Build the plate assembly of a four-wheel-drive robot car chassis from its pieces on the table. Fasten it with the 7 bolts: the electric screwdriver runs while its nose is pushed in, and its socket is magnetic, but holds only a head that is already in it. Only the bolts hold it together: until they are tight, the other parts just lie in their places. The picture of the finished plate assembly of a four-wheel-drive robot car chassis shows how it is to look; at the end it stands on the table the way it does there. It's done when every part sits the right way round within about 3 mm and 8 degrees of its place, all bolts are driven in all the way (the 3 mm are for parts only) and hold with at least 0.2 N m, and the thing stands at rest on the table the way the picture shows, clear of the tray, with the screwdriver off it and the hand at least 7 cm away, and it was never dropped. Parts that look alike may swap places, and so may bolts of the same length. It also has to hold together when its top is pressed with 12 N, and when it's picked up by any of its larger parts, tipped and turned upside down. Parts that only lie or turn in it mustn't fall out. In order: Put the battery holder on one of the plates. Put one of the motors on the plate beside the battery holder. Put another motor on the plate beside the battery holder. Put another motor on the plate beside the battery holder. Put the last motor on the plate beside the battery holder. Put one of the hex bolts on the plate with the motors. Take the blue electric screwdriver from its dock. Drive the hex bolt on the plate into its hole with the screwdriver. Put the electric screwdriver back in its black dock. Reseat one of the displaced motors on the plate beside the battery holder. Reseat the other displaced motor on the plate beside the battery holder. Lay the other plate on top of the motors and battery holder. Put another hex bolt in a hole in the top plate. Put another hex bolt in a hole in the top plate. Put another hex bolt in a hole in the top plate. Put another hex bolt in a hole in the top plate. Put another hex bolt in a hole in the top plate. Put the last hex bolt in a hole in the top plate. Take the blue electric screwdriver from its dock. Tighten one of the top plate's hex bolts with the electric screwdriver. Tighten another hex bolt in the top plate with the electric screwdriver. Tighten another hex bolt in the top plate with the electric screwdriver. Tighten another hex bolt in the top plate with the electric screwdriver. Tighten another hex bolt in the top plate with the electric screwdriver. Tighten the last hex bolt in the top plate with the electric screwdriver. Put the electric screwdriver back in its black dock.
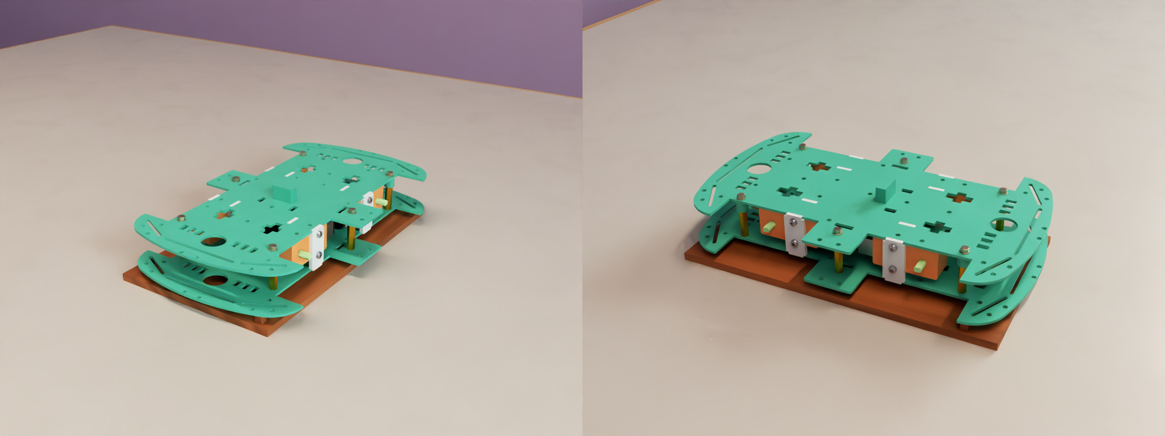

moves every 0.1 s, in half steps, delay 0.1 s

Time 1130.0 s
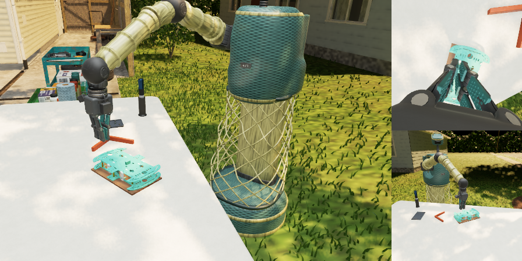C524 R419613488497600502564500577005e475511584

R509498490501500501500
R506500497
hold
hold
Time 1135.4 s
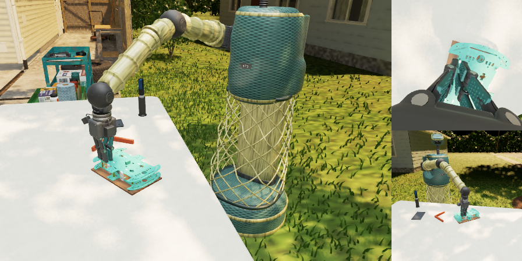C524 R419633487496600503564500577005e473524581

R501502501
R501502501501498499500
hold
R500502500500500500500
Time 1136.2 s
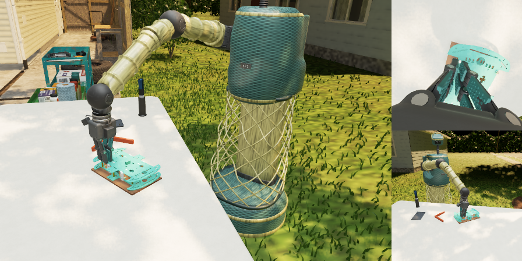C524 R419634488496600503563500578005e473525581

hold
hold
hold
R500500500
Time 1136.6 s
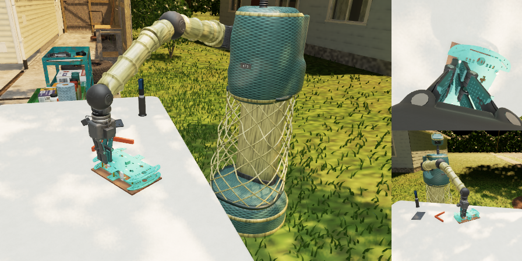C524 R418634488497600503563499578005e473525581

hold
hold
hold
hold
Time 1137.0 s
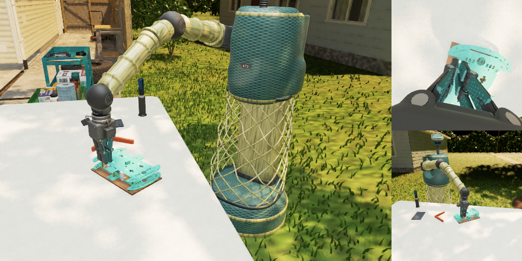C524 R418634488497600503563499578005e473525581

hold
hold
hold
R501500501500500500514
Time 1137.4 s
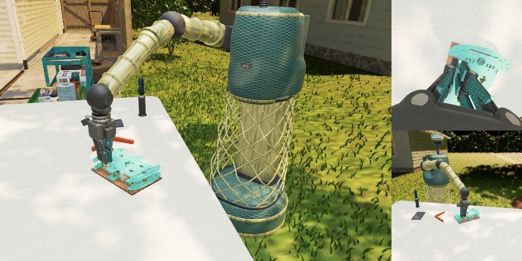C524 R418634488497600503563499578005e473525581

R501500501500500500506
hold
hold
hold
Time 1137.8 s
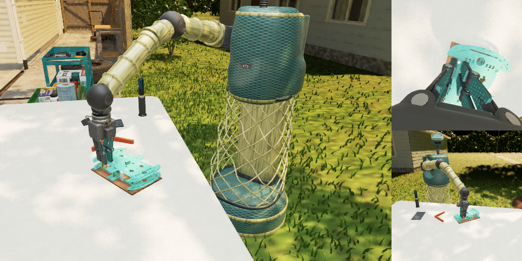C524 R418634488497600503563499578012e473525581

hold
hold
hold
hold
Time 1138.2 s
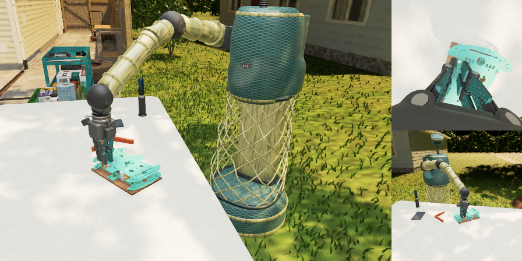C524 R418634488497600503563499578012e473525581

hold
hold
hold
hold
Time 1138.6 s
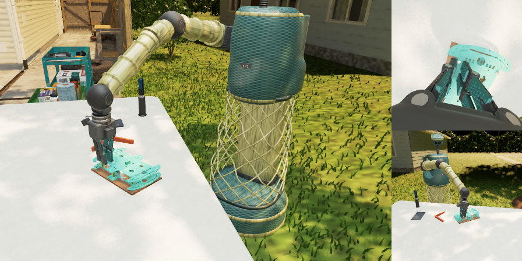C524 R418634488497600503563499578012e473525581

hold
hold
hold
hold
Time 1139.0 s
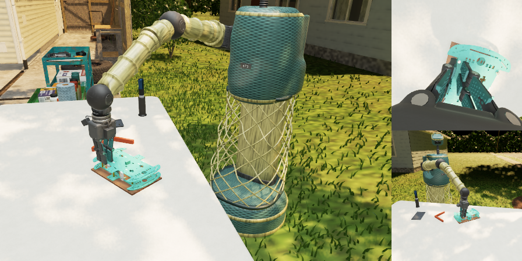C524 R418634488497600503563499578012e473525581

hold
hold
hold
hold
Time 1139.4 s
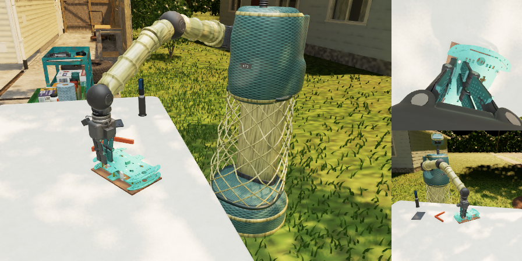C524 R418634488497600503563499578012e473525581

hold
hold
hold
hold
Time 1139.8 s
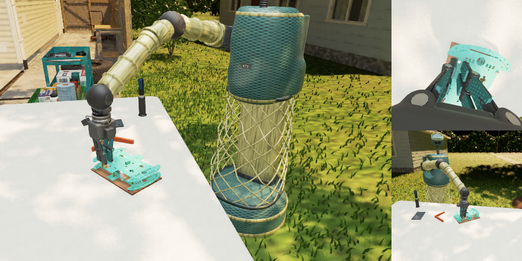C524 R418634488497600503563499578012e473525581

hold
hold
hold
hold
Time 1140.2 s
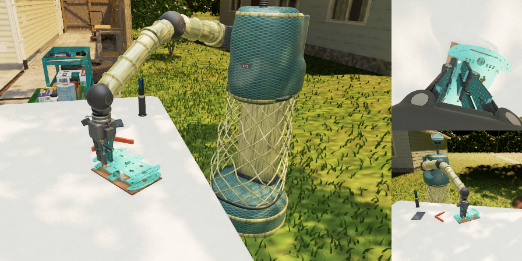C524 R418634488497600503563499578012e473525581

hold
hold
hold
hold
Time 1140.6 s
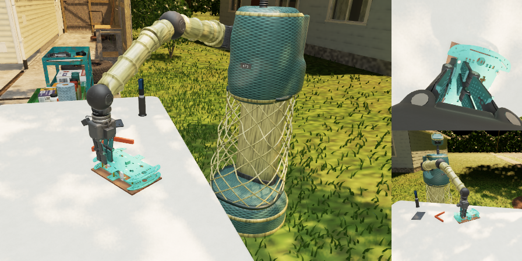C524 R418634488497600503563499578012e473525581

hold
hold
hold
hold
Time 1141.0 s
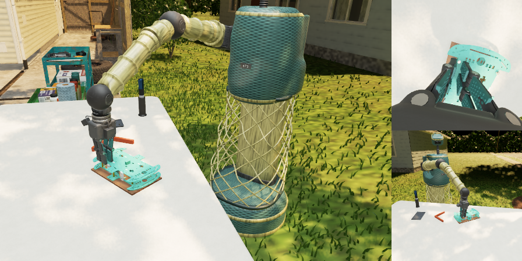C524 R418634488497600503563499578012e473525581

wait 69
R500496500
R499492501500500500503
R498486511499504501503
R497478527497508500496
R495468547494514500500
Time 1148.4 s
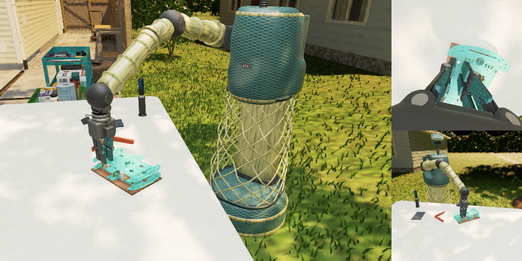C524 R418633489496600503564500577015e473523582

R490464567492520503500
R488468584490526502500
R489472593490528502500
R489476598489528501500
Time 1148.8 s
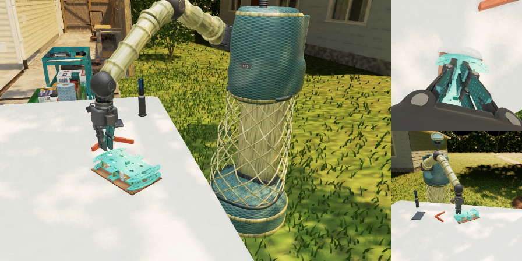C524 R416626505495600497576506565010e472497591

R485480600490528499500
R481486601490528499500
R479494600490528499500
R480496599490528499500
